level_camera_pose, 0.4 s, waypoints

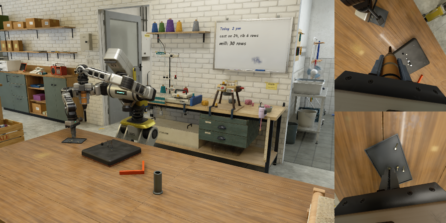R -671 628 1835, 1 100 -1, -30 -1 -96, 3. L -535 350 1701, 0 100 0, 100 0 2, 35. Base. Camera 666, 0 24 97, 100 0 0
R332657709501600499470499404003 L366587675500600500600500502035 B500500500

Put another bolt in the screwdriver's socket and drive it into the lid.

R338650703523596488466496406000 L366587675500600500600500503025
